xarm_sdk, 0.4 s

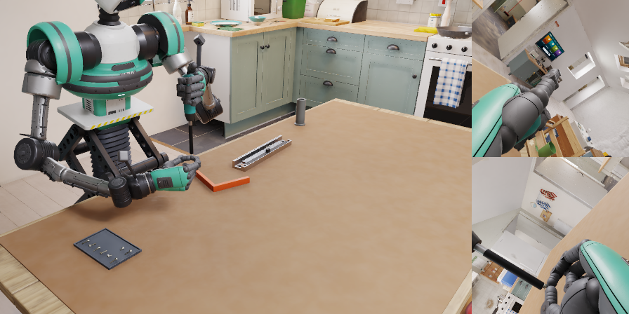R 499 -69 153, -21 96 18, 98 21 4, 0, tips 17 40 106, 19 53 108, 6 45 62, -10 43 56, -22 42 51. L 492 -134 372, -8 -100 3, -100 8 -2, 0, tips 65 -96 79, 22 -48 83, 5 -46 83, -11 -40 80, -29 -53 79. Base. Camera 1334 -843 658, -60 69 -41, 75 66 1
right.set_servo_cartesian([499.4, -69.0, 153.4, 14.2, -79.6, -92.0])
right.set_gripper_position(0)
right.move_thumb(16.8, 40.3, 106.1)
right.move_index(19.1, 52.6, 107.9)
right.move_middle(6.3, 45.1, 62.5)
right.move_ring(-10.5, 43.1, 55.8)
right.move_little(-22.0, 41.9, 51.1)
left.set_servo_cartesian([491.9, -134.5, 372.0, -26.3, -87.8, 111.7])
left.set_gripper_position(0)
left.move_thumb(64.9, -95.5, 79.3)
left.move_index(21.7, -48.2, 83.4)
left.move_middle(5.0, -45.7, 83.2)
left.move_ring(-11.0, -40.2, 80.1)
left.move_little(-29.5, -52.6, 79.1)
base.move(0.0, 0.0, 0.0)

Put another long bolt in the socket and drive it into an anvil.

right.set_servo_cartesian([498.7, -68.9, 154.1, 14.1, -79.6, -85.9])
right.move_thumb(19.4, 54.2, 98.1)
right.move_index(23.1, 36.6, 94.4)
right.move_middle(6.3, 45.2, 62.5)
right.move_ring(-10.7, 43.4, 55.5)
right.move_little(-21.5, 41.9, 51.1)
left.set_servo_cartesian([491.8, -134.1, 372.7, -29.2, -88.0, 114.5])
left.move_thumb(64.4, -95.5, 79.7)
left.move_index(21.8, -48.9, 80.5)
left.move_middle(5.0, -46.4, 79.5)
left.move_ring(-11.0, -40.5, 76.4)
left.move_little(-29.5, -52.3, 78.6)
